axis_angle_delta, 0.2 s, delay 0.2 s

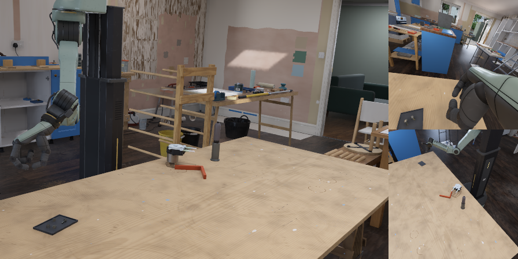R 575 519 156, 16 31 -94, 93 -37 4, 0, tips 22 43 129, 24 70 130, 8 53 90, -13 49 79. Base. Camera 1253 1715 615, -76 -61 -22, -63 77 7

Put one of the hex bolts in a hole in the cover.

position: 0.0 0.0 -3.1; thumb: 0.0 0.0 0.0; index: 0.0 0.0 0.0; middle: 0.0 0.0 0.0; ring: 0.0 0.0 0.0
base: 0.0 0.0 0.0
